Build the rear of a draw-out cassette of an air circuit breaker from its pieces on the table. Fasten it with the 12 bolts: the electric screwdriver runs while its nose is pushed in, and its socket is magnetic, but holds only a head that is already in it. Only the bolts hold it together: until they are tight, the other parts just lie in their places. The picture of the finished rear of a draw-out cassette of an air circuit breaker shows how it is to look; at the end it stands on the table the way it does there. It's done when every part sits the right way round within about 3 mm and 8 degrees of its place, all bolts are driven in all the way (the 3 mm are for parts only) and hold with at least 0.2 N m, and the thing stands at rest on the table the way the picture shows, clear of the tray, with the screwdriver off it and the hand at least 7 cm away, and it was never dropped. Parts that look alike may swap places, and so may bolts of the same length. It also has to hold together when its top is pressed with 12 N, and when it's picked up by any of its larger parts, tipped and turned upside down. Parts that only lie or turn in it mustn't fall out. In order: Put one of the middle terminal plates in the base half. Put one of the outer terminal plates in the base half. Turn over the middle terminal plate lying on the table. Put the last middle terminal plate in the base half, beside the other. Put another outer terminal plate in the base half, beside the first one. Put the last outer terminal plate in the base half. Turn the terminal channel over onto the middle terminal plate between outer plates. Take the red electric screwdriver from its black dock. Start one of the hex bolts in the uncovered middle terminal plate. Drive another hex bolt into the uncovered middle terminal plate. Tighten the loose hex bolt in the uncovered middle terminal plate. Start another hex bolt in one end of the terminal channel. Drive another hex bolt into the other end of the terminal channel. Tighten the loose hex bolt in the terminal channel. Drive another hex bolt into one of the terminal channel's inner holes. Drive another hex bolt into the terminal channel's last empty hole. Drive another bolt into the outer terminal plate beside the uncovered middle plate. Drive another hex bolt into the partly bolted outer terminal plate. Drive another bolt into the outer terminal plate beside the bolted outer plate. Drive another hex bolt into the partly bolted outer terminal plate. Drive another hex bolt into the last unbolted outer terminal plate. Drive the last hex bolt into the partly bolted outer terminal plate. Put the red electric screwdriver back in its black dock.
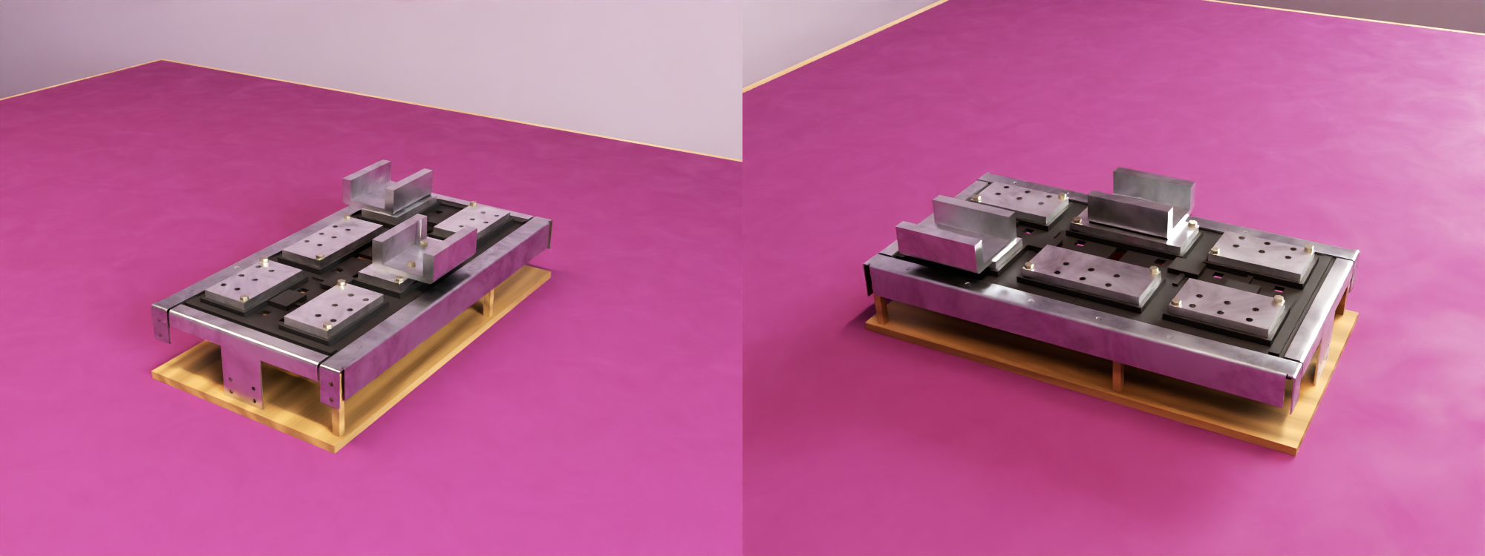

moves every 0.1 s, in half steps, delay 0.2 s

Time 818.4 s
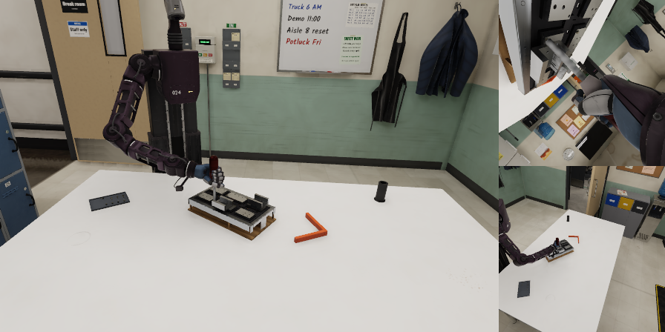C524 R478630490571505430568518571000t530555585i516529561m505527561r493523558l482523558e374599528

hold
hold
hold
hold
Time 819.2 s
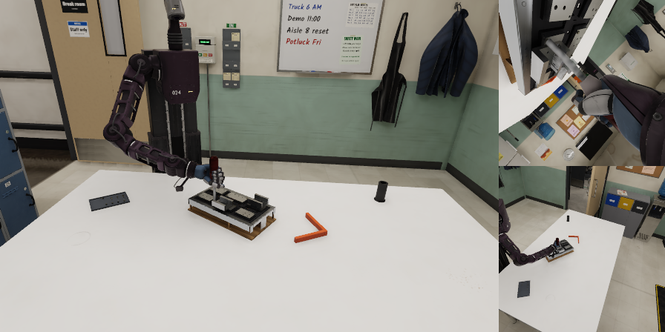C524 R478630490571506430568518571000t531555586i516529561m505527561r493523558l482523558e374599528

hold
hold
R500506502
hold
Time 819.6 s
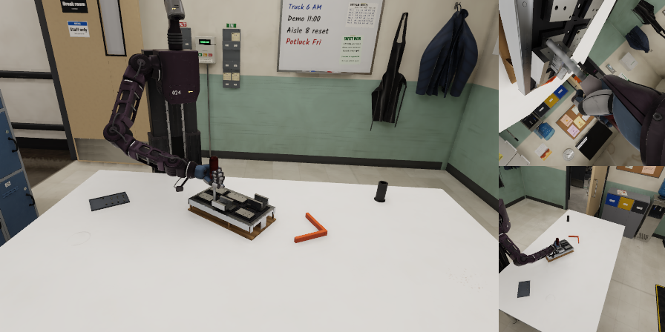C524 R478630490571505430568518571000t531555585i516529561m505527561r493523558l482523558e374599528

hold
hold
hold
R501506504
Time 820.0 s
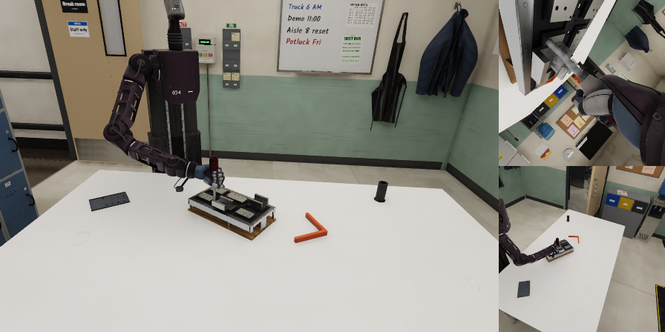C524 R478631490571506430568518571000t531555585i516529561m505527561r493523558l482523558e374599528

hold
hold
Rr498513489
R500506502
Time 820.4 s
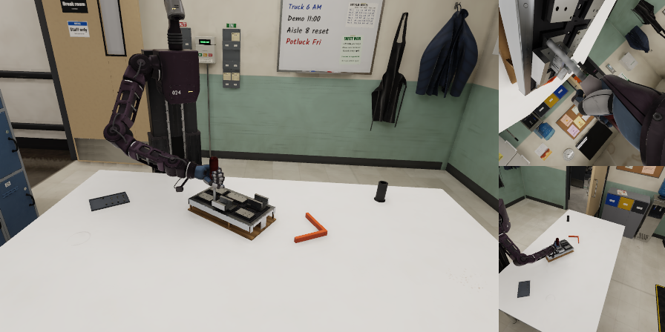C524 R478631490571505430568518571000t531555585i516529561m505527561r493523558l482523558e374599528

hold
hold
R501506504
Rr498513488
